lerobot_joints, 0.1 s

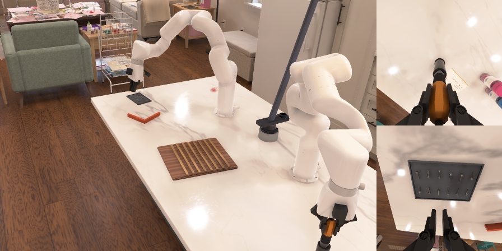R joints -44 25 -2 112 18 37 108, 477 -718 845, 22 2 -97, -21 98 -2, 11. L joints -3 22 -57 104 20 68 164, 381 740 958, -2 -4 -100, -77 64 -1, 27. Camera 1141 1252 1740, -41 -77 -49, -89 46 2
{"right_j1.pos": -43.8, "right_j2.pos": 24.6, "right_j3.pos": -1.8, "right_j4.pos": 111.7, "right_j5.pos": 18.3, "right_j6.pos": 37.0, "right_j7.pos": 108.2, "right_grip.pos": 13, "left_j1.pos": -2.6, "left_j2.pos": 22.2, "left_j3.pos": -56.9, "left_j4.pos": 104.1, "left_j5.pos": 20.3, "left_j6.pos": 67.6, "left_j7.pos": 163.6, "left_grip.pos": 30}

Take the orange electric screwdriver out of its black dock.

{"right_j1.pos": -43.8, "right_j2.pos": 24.6, "right_j3.pos": -1.8, "right_j4.pos": 111.7, "right_j5.pos": 18.3, "right_j6.pos": 37.0, "right_j7.pos": 108.2, "right_grip.pos": 13, "left_j1.pos": 0.1, "left_j2.pos": 18.6, "left_j3.pos": -59.0, "left_j4.pos": 104.1, "left_j5.pos": 17.1, "left_j6.pos": 68.3, "left_j7.pos": 165.6, "left_grip.pos": 1}
